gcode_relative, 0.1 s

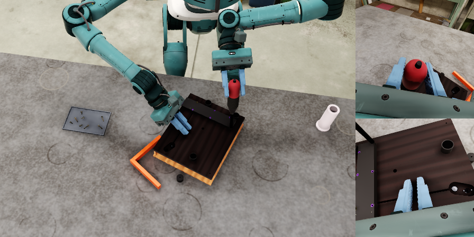R 555 -150 826, 41 57 -71, 82 -57 1, 11. L 558 -16 1010, 91 -2 -41, -5 -100 -8, 34. Base. Camera 1154 -239 1830, -54 6 -84, 10 100 0

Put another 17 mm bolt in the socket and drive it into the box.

T1 G91 G1 X0.0 Y0.0 Z0.0 A0.0 B0.0 C0.0 S11.4
T2 G91 G1 X0.0 Y0.0 Z0.0 A0.0 B0.0 C0.0 S9.8
